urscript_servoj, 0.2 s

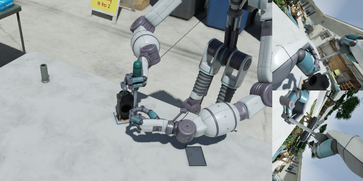R joints 44 24 -54 102 -27 -31 -22, 790 49 325, 99 -17 -1, 17 98 5, 0, tips 47 73 130, 29 47 84, 8 47 84. L joints 28 25 -28 75 137 -37 -12, 722 71 164, 0 -100 9, -100 0 2, 0, tips 24 -51 133, 28 -65 135, 9 -55 84. Torso joints 563. Base. Camera 1482 913 1112, -54 -59 -60, -76 64 5
servoj([0.7704, 0.4117, -0.9446, 1.7806, -0.4637, -0.5497, -0.3774]) # right
rq_move(255) # right
set_thumb([0.047, 0.073, 0.130]) # right
set_index([0.029, 0.047, 0.084]) # right
set_middle([0.008, 0.047, 0.084]) # right
servoj([0.4820, 0.4431, -0.4906, 1.3015, 2.3830, -0.6443, -0.2149]) # left
rq_move(255) # left
set_thumb([0.024, -0.051, 0.133]) # left
set_index([0.028, -0.065, 0.135]) # left
set_middle([0.009, -0.055, 0.084]) # left
set_torso([0.563])
set_base([0.000, 0.000, 0.0000])

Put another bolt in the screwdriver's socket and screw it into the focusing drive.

servoj([0.7737, 0.4138, -0.9477, 1.7831, -0.4525, -0.5559, -0.3785]) # right
set_thumb([0.047, 0.077, 0.128]) # right
set_index([0.030, 0.055, 0.073]) # right
set_middle([0.008, 0.055, 0.074]) # right
servoj([0.4823, 0.4471, -0.4921, 1.3100, 2.3808, -0.6393, -0.2078]) # left
rq_move(254) # left
set_thumb([0.025, -0.054, 0.131]) # left
set_index([0.029, -0.062, 0.133]) # left
set_middle([0.009, -0.055, 0.083]) # left
set_base([0.000, 0.000, 0.0001])
